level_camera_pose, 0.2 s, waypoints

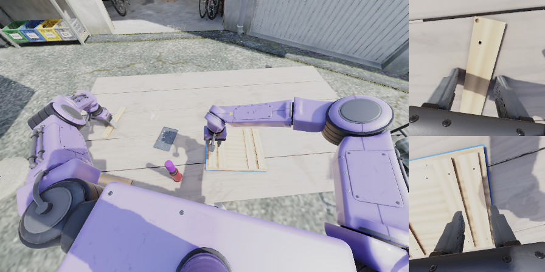R 44 596 306, -1 100 1, -100 -1 2, 41. L -576 688 480, 0 100 0, -98 0 19, 58. Base. Camera 1464, 0 86 51, 100 0 0
R511649326499600501400499502041 L356672370500600500402500519058 B500500500

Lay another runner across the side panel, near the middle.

R511645326499600500400499502041 L356673370500600500402500519058
